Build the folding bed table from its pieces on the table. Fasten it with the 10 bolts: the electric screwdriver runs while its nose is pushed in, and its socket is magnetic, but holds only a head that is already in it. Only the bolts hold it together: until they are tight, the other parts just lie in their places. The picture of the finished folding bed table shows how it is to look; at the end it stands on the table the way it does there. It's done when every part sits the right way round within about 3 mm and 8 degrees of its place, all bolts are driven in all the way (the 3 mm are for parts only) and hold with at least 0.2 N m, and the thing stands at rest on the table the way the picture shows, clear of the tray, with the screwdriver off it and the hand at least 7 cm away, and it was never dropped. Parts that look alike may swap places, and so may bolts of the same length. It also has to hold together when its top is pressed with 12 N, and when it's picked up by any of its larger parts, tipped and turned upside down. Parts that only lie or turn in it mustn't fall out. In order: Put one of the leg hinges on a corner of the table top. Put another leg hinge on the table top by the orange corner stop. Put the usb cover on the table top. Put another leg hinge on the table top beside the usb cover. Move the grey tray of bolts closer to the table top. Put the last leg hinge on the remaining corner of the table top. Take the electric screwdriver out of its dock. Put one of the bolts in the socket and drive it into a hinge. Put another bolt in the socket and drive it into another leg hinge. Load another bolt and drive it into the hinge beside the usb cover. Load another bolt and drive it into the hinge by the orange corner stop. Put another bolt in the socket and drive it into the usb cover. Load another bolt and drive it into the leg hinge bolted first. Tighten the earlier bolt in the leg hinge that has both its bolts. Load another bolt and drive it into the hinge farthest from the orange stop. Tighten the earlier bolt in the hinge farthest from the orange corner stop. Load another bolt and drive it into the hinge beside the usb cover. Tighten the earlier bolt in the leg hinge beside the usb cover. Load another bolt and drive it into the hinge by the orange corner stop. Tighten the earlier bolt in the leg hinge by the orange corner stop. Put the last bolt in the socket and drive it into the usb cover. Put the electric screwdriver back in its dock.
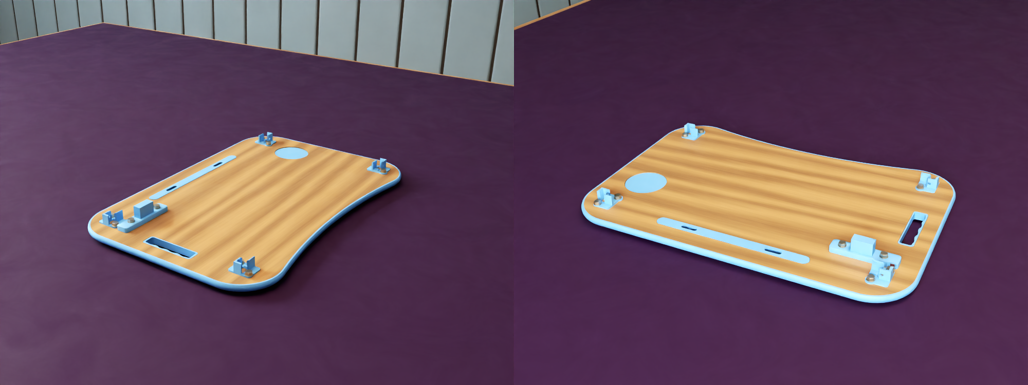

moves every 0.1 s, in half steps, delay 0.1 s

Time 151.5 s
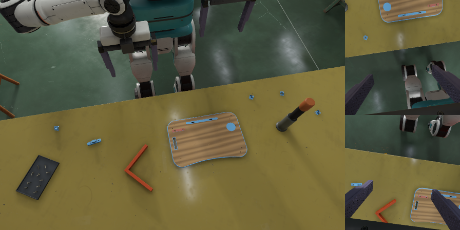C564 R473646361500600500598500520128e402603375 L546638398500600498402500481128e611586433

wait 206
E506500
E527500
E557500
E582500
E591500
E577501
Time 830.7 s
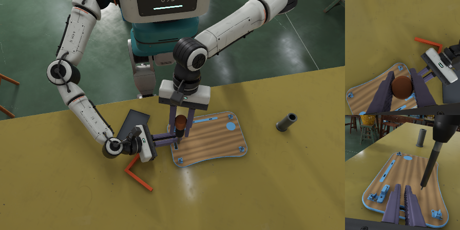C564 R513706324585543532535500406010e412651360 L511658308493593464402500518034e572591382

R518522489498500506500 L511528462498512500500
R508520492 L505530480498506500500
R502520498 L500528492
R500516500 L498520500
R500510500 L498514502
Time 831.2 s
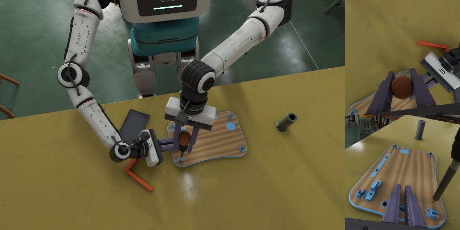C564 R516711322583546531535500406010e420653359 L513666301490593464403500526034e571599379

R500506500
hold
R498508502
hold
hold
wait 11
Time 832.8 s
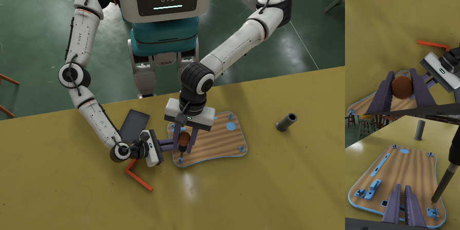C564 R516712322584545531535500406010e421654359 L513668301490593464403500526034e572600379

hold
hold
hold
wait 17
L502500500
L502506500
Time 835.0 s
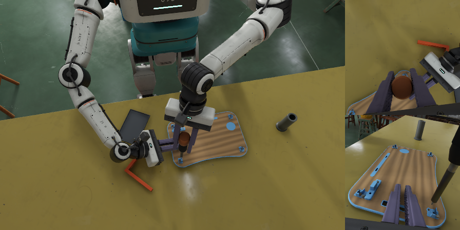C564 R516712322584545531535500406010e421654359 L513668301490593464403500526034e572600379

L502516498
L502518498
L500514500
L500508500
L500504500e496496500
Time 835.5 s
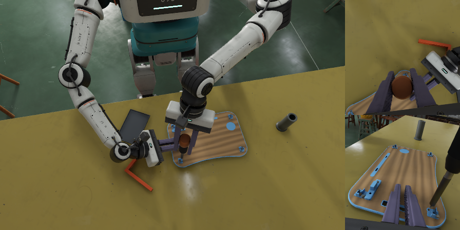C564 R516712322584545531535500406010e421654359 L514671301490593464403500526034e572602378

L500504500
hold
L500502500
hold
hold
